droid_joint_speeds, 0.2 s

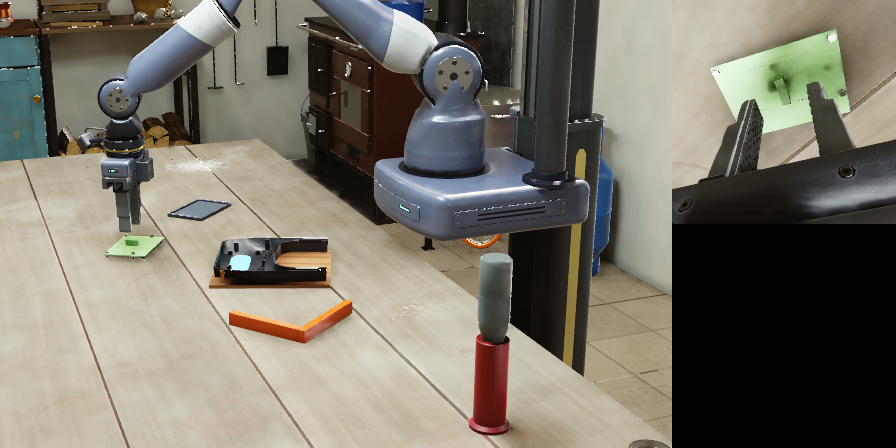R joints 15 62 64 0 54 -165, 599 -148 52, -1 0 -100, -51 -86 0, 36. Torso joints 510. Base. Camera 882 1631 604, -34 -89 -30, -94 35 -1

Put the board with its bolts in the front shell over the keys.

[0.00, -0.01, 0.03, -0.01, -0.05, 0.01, 0.67, 0.000, 0.000, 0.000, 0.00]
